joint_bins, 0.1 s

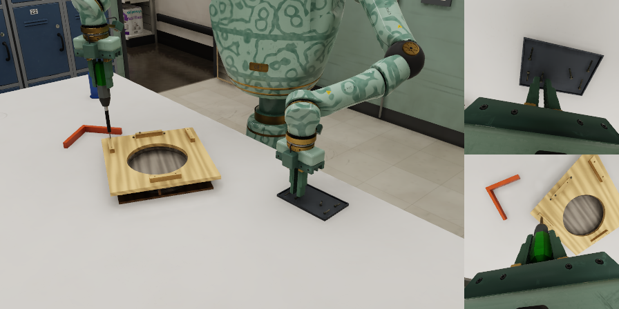R joints 77 61 -78 104 114 -106 67, 455 -328 984, -1 1 -100, -15 99 1, 30. L joints 50 36 -70 85 83 -93 49, 459 225 790, 0 1 -100, 41 91 1, 10. Torso joints 379. Base. Camera 1433 482 1402, -81 -36 -46, -40 91 0

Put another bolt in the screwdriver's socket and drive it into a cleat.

128 128 128 128 128 128 128 36 127 129 128 129 127 129 128 23 128 128 128 128
